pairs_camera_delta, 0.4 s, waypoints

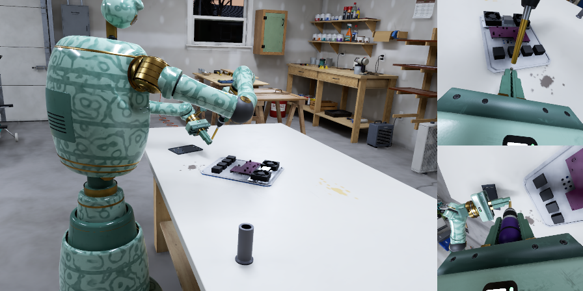R 23 -129 1632, -39 72 58, 58 68 -45, 32. L -45 -19 1731, 56 72 -41, -72 17 -67, 2. Base. Camera 557, 4 -96 -28

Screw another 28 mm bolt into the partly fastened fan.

R: position x=-1 y=+1 z=+2 rotation rx=+0.1 ry=+0.0 rz=+0.1 grip=-32 | L: position x=+0 y=-1 z=+0 rotation rx=+0.1 ry=+0.1 rz=+0.0 grip=-2 | base forward=+0 left=+0 turn_left=+0.0
